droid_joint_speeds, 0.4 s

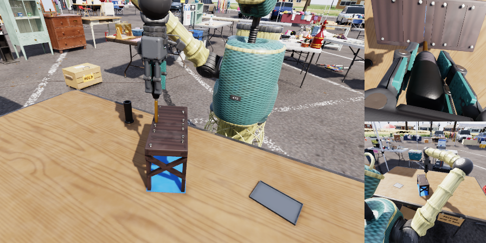R joints 141 32 53 90 -49 -87 119, 748 -166 328, 0 -1 -100, 97 24 0, 33. Torso joints 436. Base. Camera 1244 162 564, -77 -36 -53, -45 89 5

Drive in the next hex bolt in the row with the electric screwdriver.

[0.00, 0.00, 0.00, 0.00, 0.00, 0.00, 0.00, 0.79, 0.000, 0.000, 0.000, 0.000]
